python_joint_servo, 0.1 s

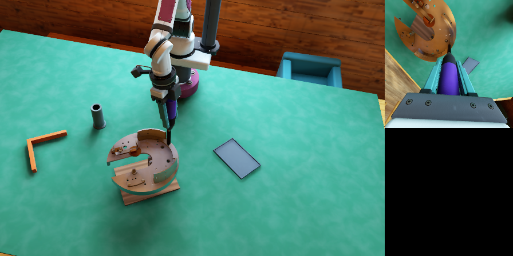R joints -2 18 96 -12 75 -93, 399 49 243, 5 16 -99, -94 35 1, 35. Camera 1067 175 1042, -63 -6 -77, -18 98 7
arm.servo_j([-0.031, 0.307, 1.673, -0.203, 1.318, -1.628])
arm.gripper.move(0.035)

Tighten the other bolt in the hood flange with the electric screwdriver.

arm.servo_j([-0.031, 0.308, 1.674, -0.201, 1.314, -1.627])
arm.gripper.move(0.000)
